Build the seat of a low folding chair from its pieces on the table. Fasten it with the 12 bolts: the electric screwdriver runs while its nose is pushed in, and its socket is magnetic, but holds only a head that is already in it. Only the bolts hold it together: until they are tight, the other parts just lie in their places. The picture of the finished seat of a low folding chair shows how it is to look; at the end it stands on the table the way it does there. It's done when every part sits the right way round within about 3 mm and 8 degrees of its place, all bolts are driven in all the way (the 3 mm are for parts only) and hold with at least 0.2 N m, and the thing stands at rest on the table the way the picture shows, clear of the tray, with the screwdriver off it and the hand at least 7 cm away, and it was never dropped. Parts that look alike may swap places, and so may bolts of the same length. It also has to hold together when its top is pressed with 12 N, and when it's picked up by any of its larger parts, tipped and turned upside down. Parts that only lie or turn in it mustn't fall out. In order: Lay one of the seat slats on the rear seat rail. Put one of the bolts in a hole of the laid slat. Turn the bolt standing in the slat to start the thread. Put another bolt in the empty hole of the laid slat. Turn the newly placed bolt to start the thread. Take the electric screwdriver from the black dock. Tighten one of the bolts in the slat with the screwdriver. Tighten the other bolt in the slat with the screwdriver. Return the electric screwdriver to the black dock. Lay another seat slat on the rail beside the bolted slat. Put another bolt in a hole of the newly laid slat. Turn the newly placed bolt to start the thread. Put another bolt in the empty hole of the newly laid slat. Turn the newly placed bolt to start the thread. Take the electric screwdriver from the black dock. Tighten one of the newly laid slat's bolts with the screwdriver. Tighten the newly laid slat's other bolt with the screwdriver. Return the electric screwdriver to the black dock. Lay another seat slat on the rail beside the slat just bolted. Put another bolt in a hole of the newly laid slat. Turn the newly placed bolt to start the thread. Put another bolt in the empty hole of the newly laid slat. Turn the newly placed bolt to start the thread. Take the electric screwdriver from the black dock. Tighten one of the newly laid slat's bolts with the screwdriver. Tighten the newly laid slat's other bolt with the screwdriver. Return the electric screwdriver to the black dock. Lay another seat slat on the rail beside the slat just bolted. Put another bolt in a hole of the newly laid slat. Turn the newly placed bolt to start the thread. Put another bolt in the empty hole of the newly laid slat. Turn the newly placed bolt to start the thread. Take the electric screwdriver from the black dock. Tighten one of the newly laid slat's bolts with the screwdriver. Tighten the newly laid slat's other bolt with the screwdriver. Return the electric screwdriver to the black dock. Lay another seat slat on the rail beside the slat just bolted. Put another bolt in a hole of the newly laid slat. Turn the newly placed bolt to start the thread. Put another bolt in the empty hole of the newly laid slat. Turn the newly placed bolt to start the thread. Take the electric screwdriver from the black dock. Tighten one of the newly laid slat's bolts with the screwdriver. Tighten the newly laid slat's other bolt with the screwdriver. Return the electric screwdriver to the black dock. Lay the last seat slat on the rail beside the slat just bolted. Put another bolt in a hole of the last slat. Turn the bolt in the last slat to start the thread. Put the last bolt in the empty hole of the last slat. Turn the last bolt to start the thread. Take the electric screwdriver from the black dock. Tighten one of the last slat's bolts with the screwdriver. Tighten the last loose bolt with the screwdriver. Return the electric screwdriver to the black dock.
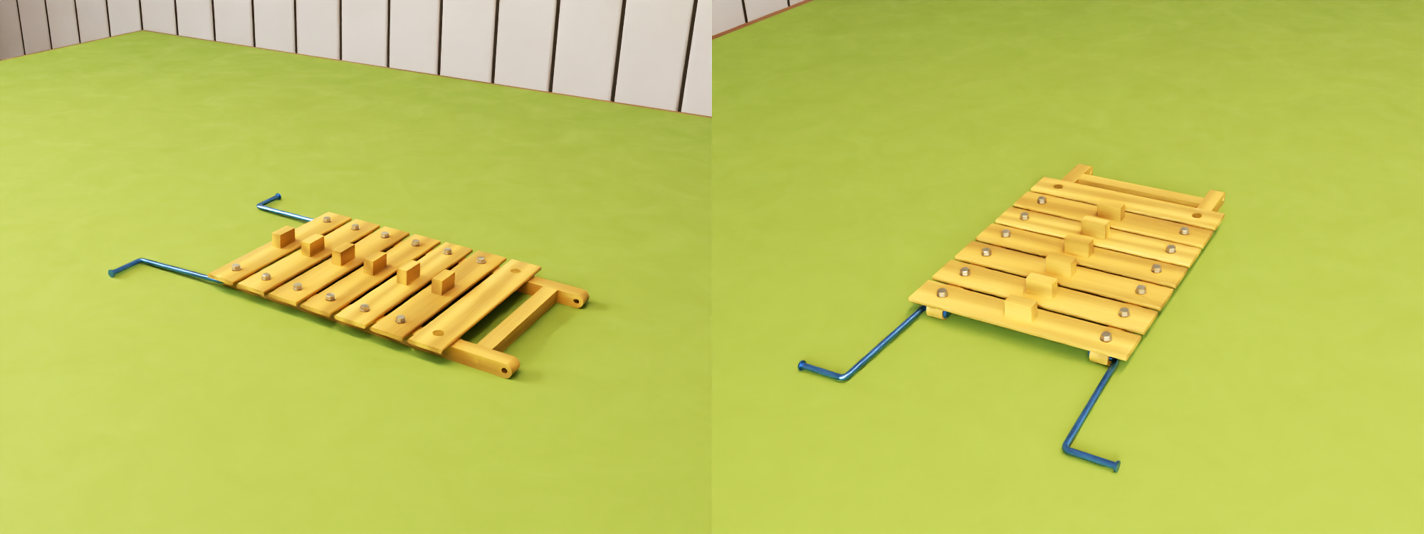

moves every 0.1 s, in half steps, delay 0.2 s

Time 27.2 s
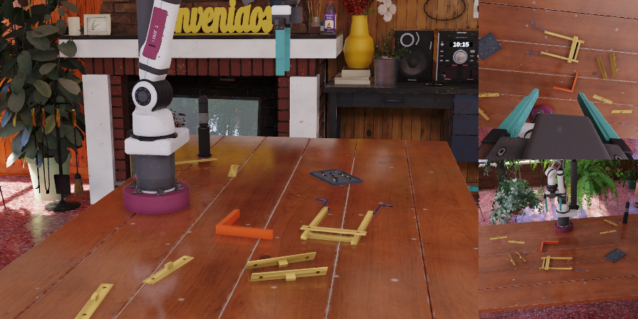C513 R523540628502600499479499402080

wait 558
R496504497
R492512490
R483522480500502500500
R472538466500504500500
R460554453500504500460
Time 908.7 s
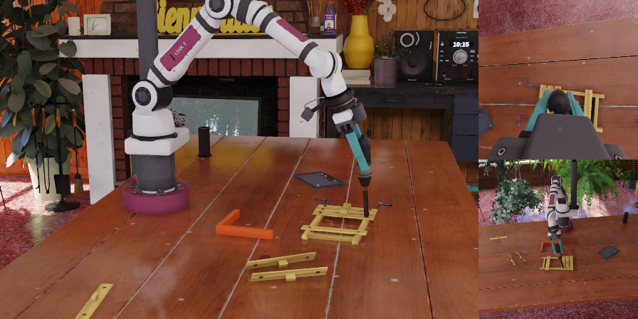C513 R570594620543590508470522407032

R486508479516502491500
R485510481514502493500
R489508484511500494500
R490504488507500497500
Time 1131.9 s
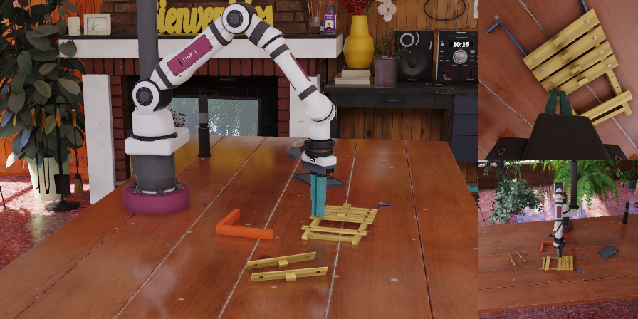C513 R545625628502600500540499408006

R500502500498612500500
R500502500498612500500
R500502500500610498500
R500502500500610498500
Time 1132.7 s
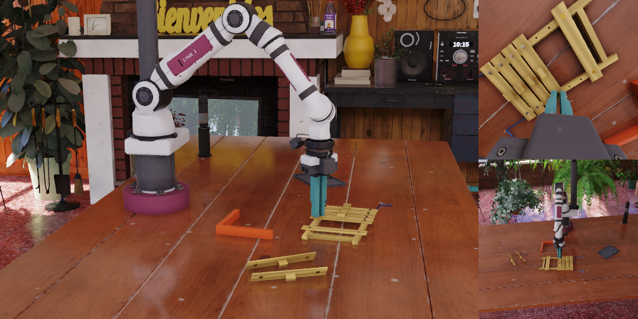C513 R545625630499600497406498467006

R500500500498610500500
R500500500500612498500
R500500500500612498500
R500500500498610500500
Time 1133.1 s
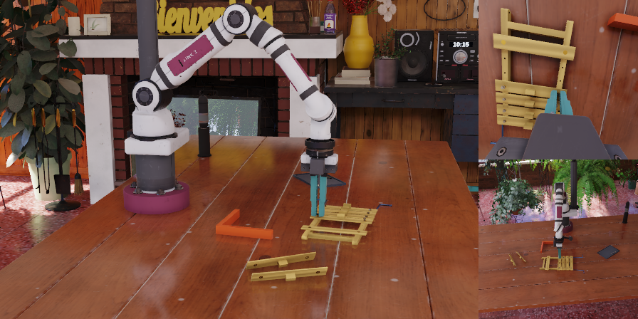C513 R545625631497600498411498546006

R500500500498610500500
R500500500498610500500
R500500500498612500500
R502500500498606498510
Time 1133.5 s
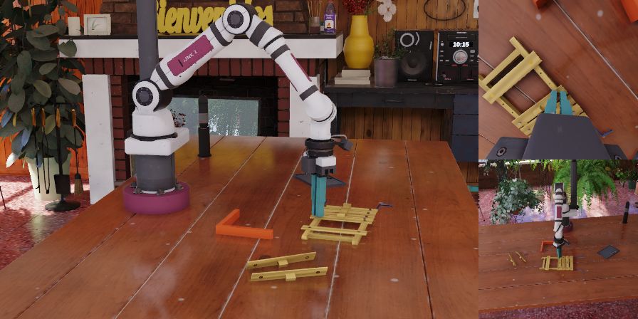C513 R546625631496600500474499596006

R500500500500570498500
R500500500500526500500
hold
hold
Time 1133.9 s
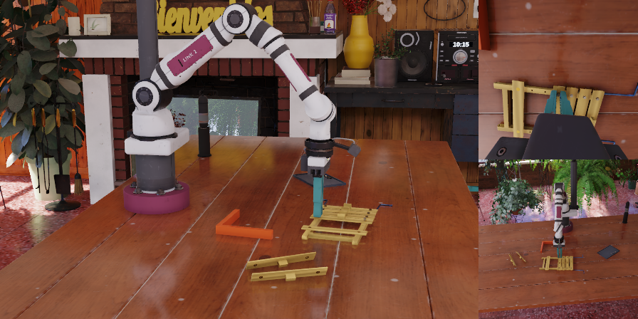C513 R547625630497600502533499594013

R500500500500500500500
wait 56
R500496498
R500490498
R500486500
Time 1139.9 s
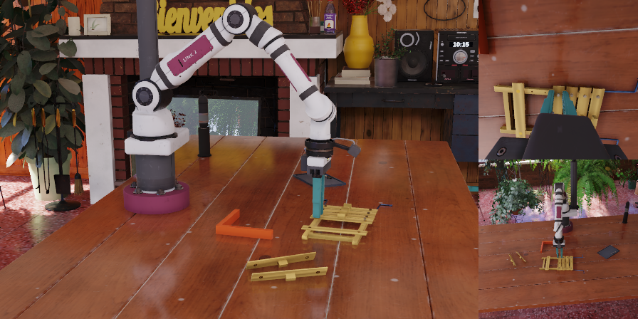C513 R547625630497600502535499594016

R500484508500496500500
R506480520500490500500
R513474539500480498500
R517470560500470498500
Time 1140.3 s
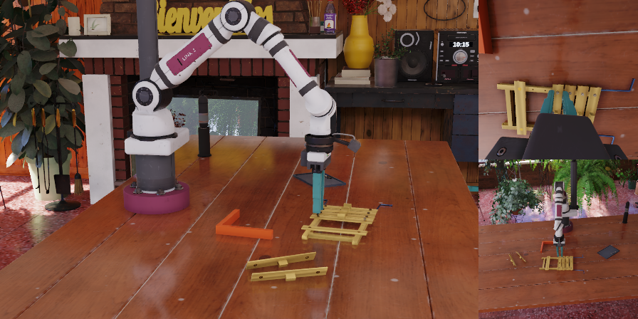C513 R547621632497600501531500595016

R516468583498456498539
R517470599498446498500
R518472607501438496500
R515474611501432496500
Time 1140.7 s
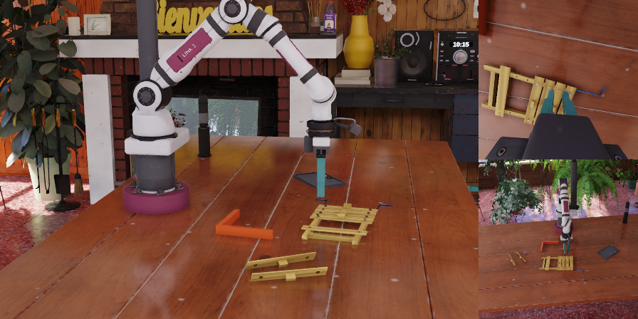C513 R551615648499600499502501600029

R511474610501428496500
R508472612501426496500
R503472611499424496500
R498472612499422496500
